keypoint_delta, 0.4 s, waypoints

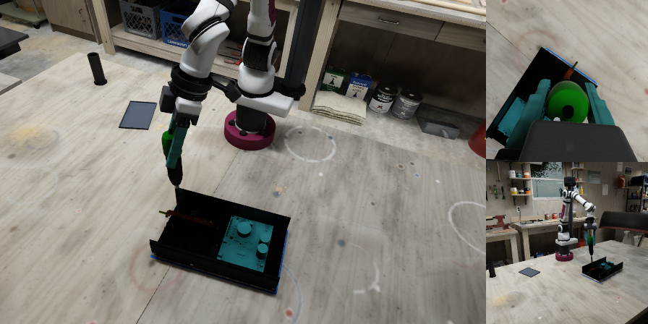R -107 427 423, -27 95 -16, -26 9 96, 37. Camera 1432, 6 72 69, 100 -8 0

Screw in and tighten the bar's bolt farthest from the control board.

R500502500496501516504499484
